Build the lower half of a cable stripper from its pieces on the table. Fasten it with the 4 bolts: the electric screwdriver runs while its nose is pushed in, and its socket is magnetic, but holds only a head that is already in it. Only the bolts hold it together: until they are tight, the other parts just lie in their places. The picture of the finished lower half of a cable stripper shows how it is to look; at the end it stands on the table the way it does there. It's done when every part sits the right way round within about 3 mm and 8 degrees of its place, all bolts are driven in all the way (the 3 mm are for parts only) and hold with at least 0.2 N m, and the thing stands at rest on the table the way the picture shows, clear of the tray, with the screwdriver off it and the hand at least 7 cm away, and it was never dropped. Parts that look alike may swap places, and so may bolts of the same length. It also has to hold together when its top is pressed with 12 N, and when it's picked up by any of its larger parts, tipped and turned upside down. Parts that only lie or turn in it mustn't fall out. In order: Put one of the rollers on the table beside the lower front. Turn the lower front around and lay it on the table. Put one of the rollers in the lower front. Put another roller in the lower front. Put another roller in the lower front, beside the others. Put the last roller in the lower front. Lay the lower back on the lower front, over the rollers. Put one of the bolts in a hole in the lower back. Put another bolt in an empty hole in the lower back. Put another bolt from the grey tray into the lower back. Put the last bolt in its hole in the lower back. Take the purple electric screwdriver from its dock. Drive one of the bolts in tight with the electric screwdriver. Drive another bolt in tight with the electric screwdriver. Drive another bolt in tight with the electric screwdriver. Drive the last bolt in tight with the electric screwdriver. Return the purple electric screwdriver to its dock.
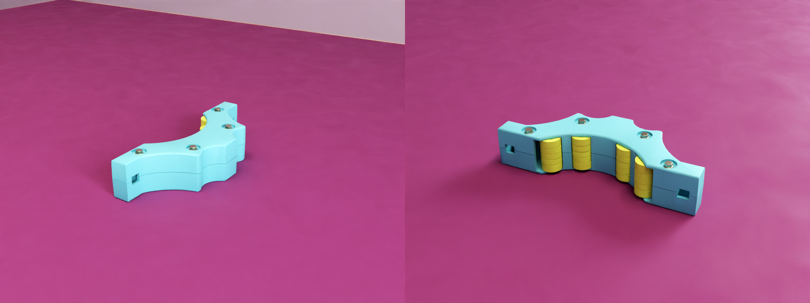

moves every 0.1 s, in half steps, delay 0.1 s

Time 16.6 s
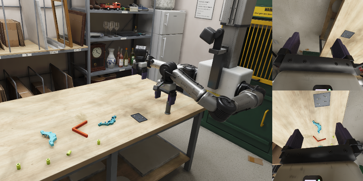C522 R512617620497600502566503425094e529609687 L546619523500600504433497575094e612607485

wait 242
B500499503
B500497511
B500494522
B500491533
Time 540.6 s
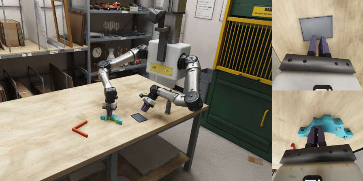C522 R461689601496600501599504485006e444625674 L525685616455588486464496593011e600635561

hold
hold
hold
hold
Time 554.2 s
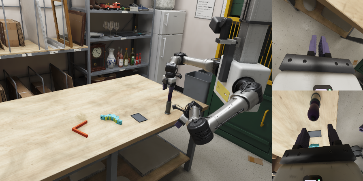C522 R571645636497600502564504423053e601603707 L582682565461588526550496587011e586632472

R525496523500496500500
R513508512
R505512505
hold
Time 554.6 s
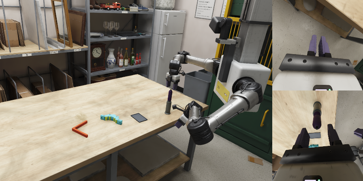C522 R577643641496600502566504425053e608602713 L582682565461588526550496587011e586632472

hold
hold
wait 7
R500502500
R500506500
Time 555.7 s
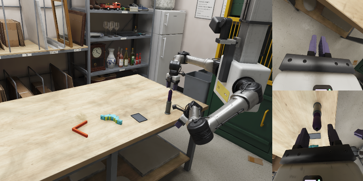C522 R577644641497600502566503425053e608602713 L582682565461588526550496587011e586632472

R500514500
R500526500
R500536500
R500542500
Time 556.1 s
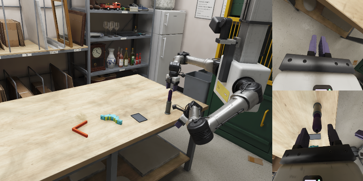C522 R577647641497600502566503425053e608604713 L582682565461588526550496587011e586632472

R502544500e502512500
R500538502
R498530502500500500486
R500520502
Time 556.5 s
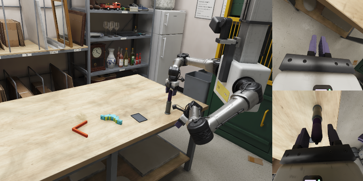C522 R577656641497600502566503425053e609607713 L582682565461588526550496587011e586632472

R500512500
hold
hold
hold
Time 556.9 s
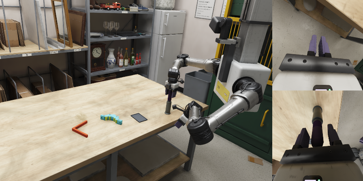C522 R577659641497600502566503425053e609608712 L582682565461588526550496587011e586632472

hold
R502500500500500500460
R500500500500500500460
hold
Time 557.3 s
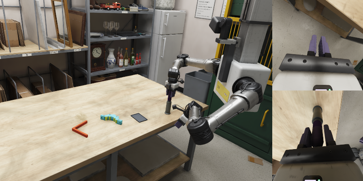C522 R577659641497600502566503425031e609608712 L582682565461588526550496587011e586632472

hold
hold
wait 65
R502500500
R502492498
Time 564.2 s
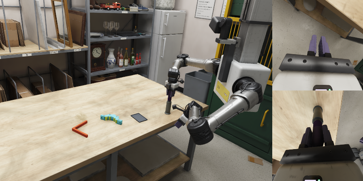C522 R577659641497600502566504425029e609608712 L582682565461588526550496587011e586632472

R502480498
R500464498
R498448498
R498436500
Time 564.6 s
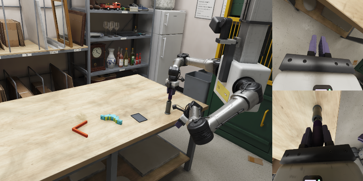C522 R577653641497600502566503425030e609607713 L582682565461588526550496587011e586632472

R498432500
R500430500
R498428500
R496434499
